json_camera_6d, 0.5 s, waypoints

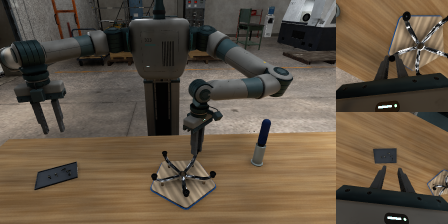R -400 59 695, 2 89 46, 97 -13 21, 40. L 117 156 811, 1 89 46, -69 34 -64, 22. Camera 586, -1 -89 -46
{"right": {"position": [-0.400, 0.059, 0.695], "rotation": [-0.243, -0.441, 0.864, 0.970, -0.127, 0.208], "gripper": 0.040}, "left": {"position": [0.117, 0.156, 0.811], "rotation": [0.722, 0.313, -0.617, -0.692, 0.338, -0.638], "gripper": 0.022}}

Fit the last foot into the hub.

{"right": {"position": [-0.400, 0.059, 0.695], "rotation": [-0.249, -0.440, 0.863, 0.968, -0.137, 0.209], "gripper": 0.040}, "left": {"position": [0.117, 0.158, 0.812], "rotation": [0.721, 0.314, -0.617, -0.692, 0.340, -0.637], "gripper": 0.010}}
